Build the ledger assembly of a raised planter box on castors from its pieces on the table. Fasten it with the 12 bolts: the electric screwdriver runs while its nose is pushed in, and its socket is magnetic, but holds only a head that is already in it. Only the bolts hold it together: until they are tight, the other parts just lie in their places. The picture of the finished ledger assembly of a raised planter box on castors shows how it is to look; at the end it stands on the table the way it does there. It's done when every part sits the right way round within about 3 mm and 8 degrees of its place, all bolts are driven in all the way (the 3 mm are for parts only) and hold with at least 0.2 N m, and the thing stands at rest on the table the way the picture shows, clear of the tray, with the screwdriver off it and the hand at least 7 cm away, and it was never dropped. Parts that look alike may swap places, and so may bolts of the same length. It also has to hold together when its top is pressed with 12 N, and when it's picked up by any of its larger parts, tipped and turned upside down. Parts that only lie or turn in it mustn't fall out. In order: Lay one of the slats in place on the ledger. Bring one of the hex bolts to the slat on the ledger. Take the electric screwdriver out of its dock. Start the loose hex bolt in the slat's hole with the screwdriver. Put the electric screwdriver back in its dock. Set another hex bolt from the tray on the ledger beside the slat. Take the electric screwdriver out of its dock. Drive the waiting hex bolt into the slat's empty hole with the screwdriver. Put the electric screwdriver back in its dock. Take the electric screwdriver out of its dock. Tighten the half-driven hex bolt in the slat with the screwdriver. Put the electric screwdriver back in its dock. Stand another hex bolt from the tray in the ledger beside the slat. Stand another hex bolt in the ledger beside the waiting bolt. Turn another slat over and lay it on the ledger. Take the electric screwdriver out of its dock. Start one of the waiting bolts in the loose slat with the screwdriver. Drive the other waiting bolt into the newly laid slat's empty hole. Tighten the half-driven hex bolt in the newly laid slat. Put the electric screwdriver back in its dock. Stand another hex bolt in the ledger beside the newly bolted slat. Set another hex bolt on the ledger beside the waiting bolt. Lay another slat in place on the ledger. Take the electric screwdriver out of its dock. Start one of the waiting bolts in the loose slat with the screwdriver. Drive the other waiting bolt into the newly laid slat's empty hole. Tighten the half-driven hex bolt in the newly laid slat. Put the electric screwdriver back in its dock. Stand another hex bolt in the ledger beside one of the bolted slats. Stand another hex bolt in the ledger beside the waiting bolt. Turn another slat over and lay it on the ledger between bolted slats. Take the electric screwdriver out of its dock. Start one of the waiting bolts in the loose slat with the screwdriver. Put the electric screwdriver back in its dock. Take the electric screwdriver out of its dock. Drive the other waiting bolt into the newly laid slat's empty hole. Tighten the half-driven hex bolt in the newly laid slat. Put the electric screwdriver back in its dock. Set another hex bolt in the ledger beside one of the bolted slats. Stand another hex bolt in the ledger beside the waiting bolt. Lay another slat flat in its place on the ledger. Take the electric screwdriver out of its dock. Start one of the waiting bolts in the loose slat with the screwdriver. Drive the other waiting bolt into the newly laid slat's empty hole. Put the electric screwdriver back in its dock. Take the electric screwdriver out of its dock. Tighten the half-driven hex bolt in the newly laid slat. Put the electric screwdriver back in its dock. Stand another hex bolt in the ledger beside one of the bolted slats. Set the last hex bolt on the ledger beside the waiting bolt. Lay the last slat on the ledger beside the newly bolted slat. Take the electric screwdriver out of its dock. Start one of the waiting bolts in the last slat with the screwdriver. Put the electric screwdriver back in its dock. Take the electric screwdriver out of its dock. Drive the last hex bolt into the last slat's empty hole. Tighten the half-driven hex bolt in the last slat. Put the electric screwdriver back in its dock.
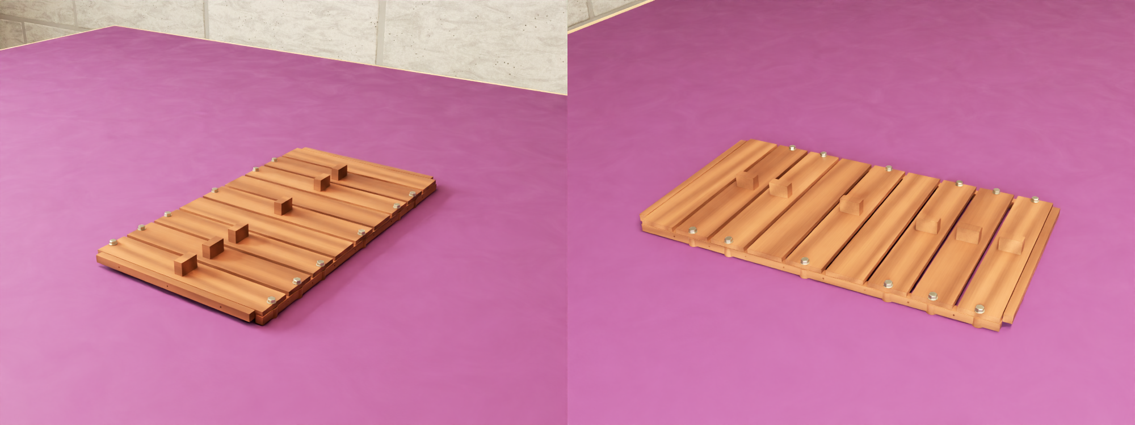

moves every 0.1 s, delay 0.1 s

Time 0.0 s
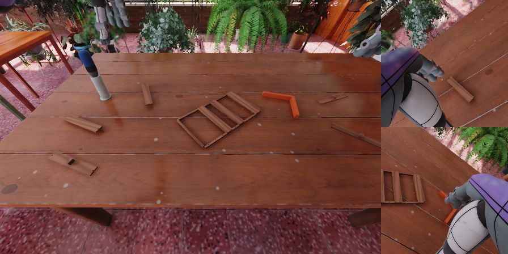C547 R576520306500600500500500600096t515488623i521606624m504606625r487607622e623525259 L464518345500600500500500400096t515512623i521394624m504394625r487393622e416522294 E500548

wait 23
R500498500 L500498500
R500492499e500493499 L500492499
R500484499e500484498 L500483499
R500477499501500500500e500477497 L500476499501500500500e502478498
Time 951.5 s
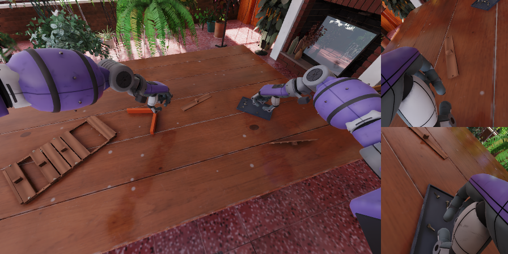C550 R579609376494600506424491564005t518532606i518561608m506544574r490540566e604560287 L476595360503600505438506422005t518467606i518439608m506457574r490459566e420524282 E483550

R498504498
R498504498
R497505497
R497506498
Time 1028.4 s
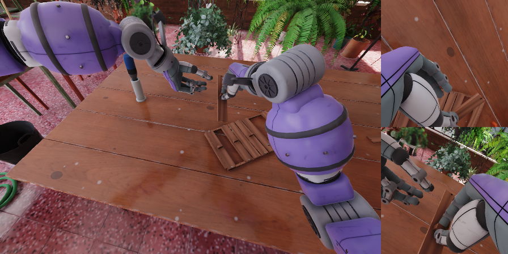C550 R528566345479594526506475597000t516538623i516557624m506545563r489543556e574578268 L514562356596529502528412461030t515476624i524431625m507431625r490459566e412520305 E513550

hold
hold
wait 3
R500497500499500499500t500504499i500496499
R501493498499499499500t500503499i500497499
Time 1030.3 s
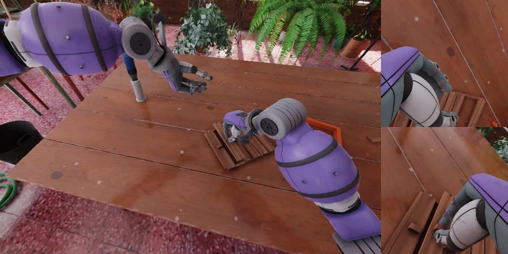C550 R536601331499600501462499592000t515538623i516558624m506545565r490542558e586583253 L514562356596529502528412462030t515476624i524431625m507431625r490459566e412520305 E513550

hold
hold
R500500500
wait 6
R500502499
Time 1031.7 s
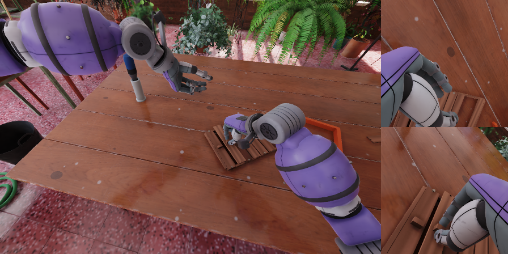C550 R537605330500600501461499592000t515538623i516558624m507545566r490542558e587583251 L514562356596529502528412461030t515476624i524431625m507431625r490459566e412520305 E513550

R500506500
hold
hold
R500500500
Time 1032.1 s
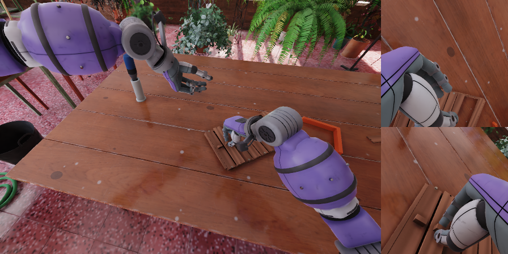C550 R537607330500600501461499592000t515538623i516558624m507545566r490542558e586584250 L514562356596529502528412461030t515476624i524431625m507431625r490459566e412520305 E513550

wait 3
R500501500
R501502501501499500500
R501502502
hold
R500500500501500500500
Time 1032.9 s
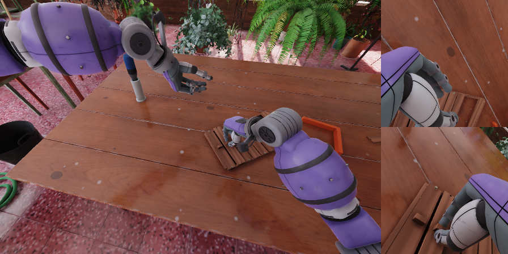C550 R538607331500600502460498592000t515538623i516558624m507545566r490542558e587584249 L514562356596529502528412461030t515476624i524431625m507431625r490459566e412520305 E513550

hold
hold
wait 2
R500500500500500499500
hold
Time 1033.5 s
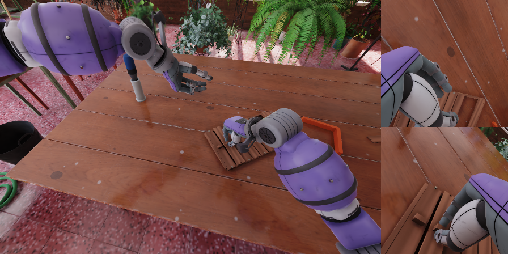C550 R538607331500600503460498592000t515538623i516558624m507545566r490542558e587584249 L514562356596529502528412462030t515476624i524431625m507431625r490459566e412520305 E513550

R500500501501500499500
hold
R500501500
R500503499
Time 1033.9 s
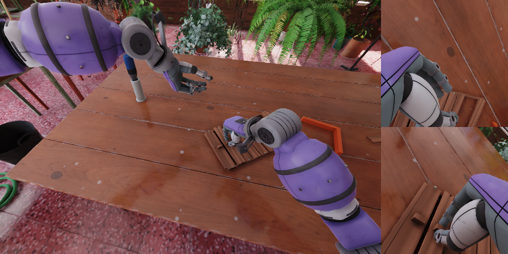C550 R538607331501600504460497592000t515538623i516558624m507545566r490542558e587584249 L514562356596529502528412462030t515476624i524431625m507431625r490459566e412520305 E513550

R500505500
R500505500
hold
R500501500
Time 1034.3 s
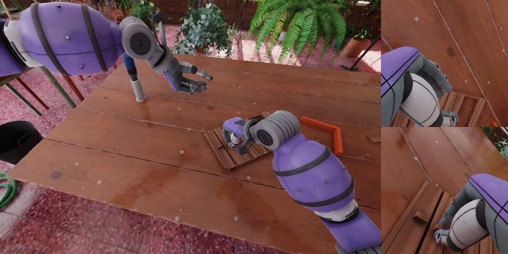C550 R538609331502600504460497592000t515538623i516558624m507545566r490542558e586585249 L514562356596529502528412461030t515476624i524431625m507431625r490459566e412520305 E513550

Rt500499500i500501500m500500501r500500501
Rt500497501i500502501
Rt500496501i500503501
R500499500t500497501
R500494500t500496500
R500485500t500498500
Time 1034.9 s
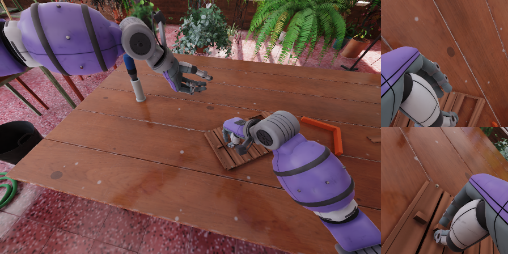C550 R538609331502600503460497592000t516537624i516559625m507545567r490542559e586585249 L514562356596529502528412462030t515476624i524431625m507431625r490459566e412520305 E513550

R500480500t500495500i499504500m500499503r500499503
R500480500t500495501m500499505r500499505
R500486500t500495501i499504500m500499505r500499505
Rm500500504
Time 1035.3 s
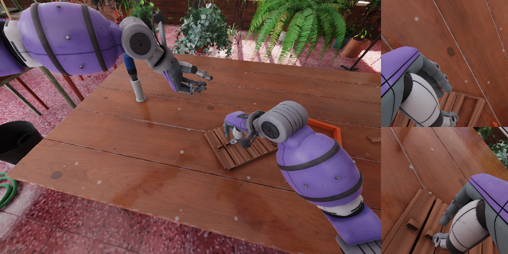C550 R538601331502600504460497592006t515532624i515563625m507544571r490541563e587583251 L514562356596529502528412461030t515476624i524431625m507431625r490459566e412520305 E513550

Rr500499502
R500500500
hold
hold
hold
Rm500500501
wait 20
Lt500503501i500496502m500499501
Lt500512502i500486503m499491502r500502510
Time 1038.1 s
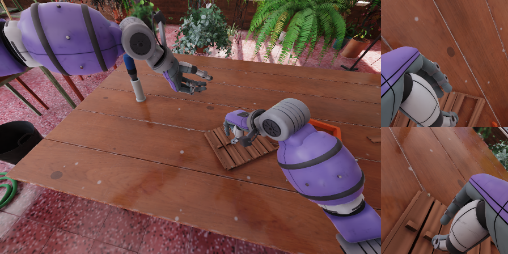C550 R538600331502600504460497592009t515530624i515564625m507544574r490540566e587582252 L514562356596529502528412461030t515476624i524431625m507431625r490459566e412520305 E513550

Lt500525501i499475501m499478502r499493535
Lt500531498i497474498m498474501r498467553
Lt500525496i498478496m498473498r498440543
Lr499446520
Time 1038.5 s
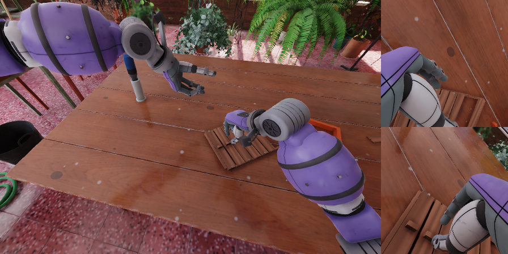C550 R538600331502600504460497592009t515530624i515564625m507544574r490540566e587582252 L514562356596529502528412461084t515504625i522403626m505407627r488443613e412520305 E513550

hold
Lr500486498
Lr500492499
hold
